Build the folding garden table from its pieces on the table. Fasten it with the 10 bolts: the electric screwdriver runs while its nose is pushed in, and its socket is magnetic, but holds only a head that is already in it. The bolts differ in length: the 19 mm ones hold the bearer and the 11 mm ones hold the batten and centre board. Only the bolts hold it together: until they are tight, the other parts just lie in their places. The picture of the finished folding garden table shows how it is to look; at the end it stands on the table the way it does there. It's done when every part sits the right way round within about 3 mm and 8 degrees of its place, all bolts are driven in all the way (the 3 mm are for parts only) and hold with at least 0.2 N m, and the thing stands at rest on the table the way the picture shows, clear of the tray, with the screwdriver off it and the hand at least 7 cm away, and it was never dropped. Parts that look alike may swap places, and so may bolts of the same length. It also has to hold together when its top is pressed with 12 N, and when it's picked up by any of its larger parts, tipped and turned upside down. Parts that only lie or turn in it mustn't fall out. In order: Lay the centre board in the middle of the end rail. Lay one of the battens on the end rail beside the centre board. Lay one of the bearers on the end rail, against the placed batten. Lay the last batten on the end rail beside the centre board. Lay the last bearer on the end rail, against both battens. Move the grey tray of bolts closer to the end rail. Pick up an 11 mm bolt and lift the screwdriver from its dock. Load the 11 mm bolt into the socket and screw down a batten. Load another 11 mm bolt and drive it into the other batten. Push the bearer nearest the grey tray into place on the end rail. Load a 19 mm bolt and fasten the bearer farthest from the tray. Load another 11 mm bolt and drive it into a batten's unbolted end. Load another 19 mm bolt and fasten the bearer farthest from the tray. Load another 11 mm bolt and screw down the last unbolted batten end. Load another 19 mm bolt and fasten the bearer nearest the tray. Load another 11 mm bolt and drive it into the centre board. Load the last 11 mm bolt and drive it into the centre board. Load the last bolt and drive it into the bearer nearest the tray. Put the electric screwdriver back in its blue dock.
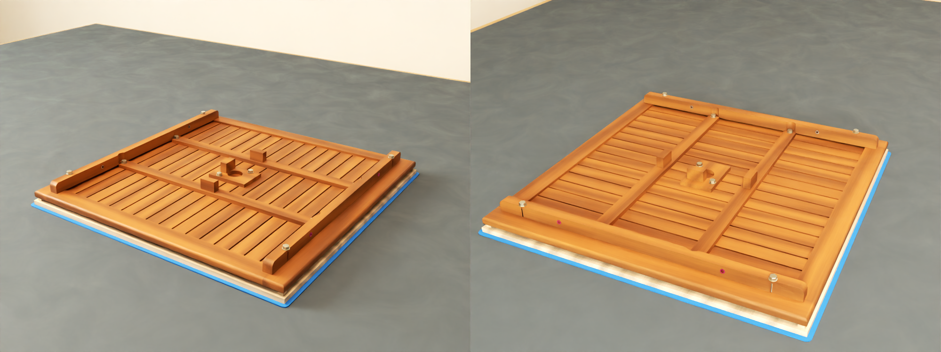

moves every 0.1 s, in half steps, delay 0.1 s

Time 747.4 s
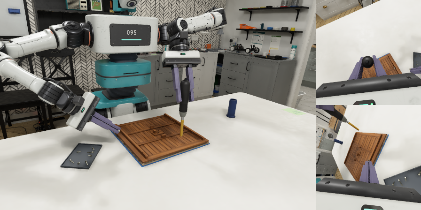C521 R467593435572562531466571439001e354529445 L527564428513588455403503476034e565492514

R530486507456464453500
R530488507456466453500
R529486508454468454500e515532499
R529484508453470452500
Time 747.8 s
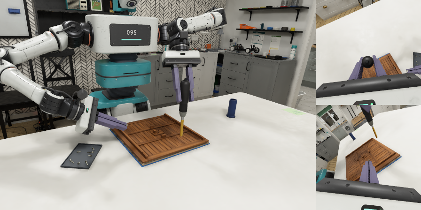C521 R473591437581545536509551414001e356536445 L527564428513588455403503476034e565492514

R528486506456474453500
R523488506461480459500
R518490504468486469500
R513494503478490480500
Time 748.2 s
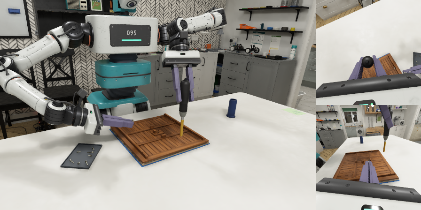C521 R477589438586531540536517408001e360545446 L527564428513588455403503476034e565492514

R505498502489494488500
R502498504495498496500
hold
hold
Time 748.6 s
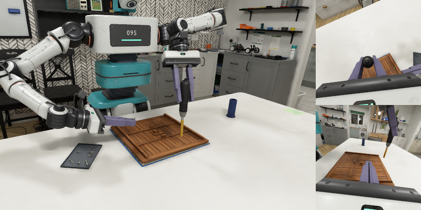C521 R480588439588524542543498410001e361548447 L527564428513588455403503476034e565492514

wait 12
R500500500
hold
hold
hold
hold
hold
hold
hold
hold
R504500500500498500500 L495494503500502500500
R512502501500490500500 L486488507500504500500
